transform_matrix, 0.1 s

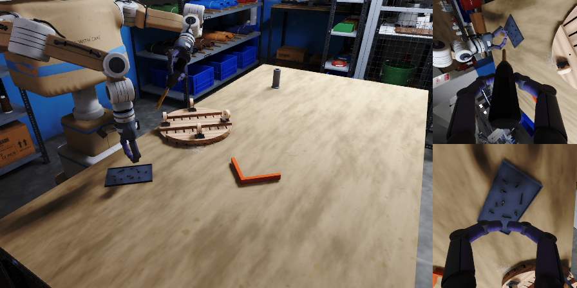R 466 -195 58, 0 0 -100, -93 37 0, 7, tips 0 -12 129, 0 11 130. L 454 67 263, 24 -80 -55, 7 58 -81, 26, tips 0 21 145, 0 -22 145. Base. Camera 1130 -748 606, -45 73 -51, 85 52 0
right matrix: -0.370 -0.929 0.001 0.466 -0.929 0.370 -0.005 -0.195 0.004 -0.002 -1.000 0.058; gripper: 0.007; thumb: 0.000 -0.012 0.129; index: 0.000 0.011 0.130
left matrix: -0.968 0.069 0.240 0.454 -0.156 0.582 -0.798 0.067 -0.195 -0.810 -0.553 0.263; gripper: 0.026; thumb: 0.000 0.021 0.145; index: 0.000 -0.022 0.145
base: 0.000 0.000 0.000

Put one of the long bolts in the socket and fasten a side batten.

right matrix: -0.073 -0.997 -0.001 0.467 -0.997 0.073 -0.030 -0.193 0.030 -0.001 -1.000 0.052; thumb: 0.000 -0.012 0.130; index: 0.000 0.012 0.131
left matrix: -0.968 0.069 0.240 0.453 -0.157 0.582 -0.798 0.067 -0.195 -0.810 -0.552 0.263; gripper: 0.011; thumb: 0.000 -0.010 0.129; index: 0.000 0.024 0.118
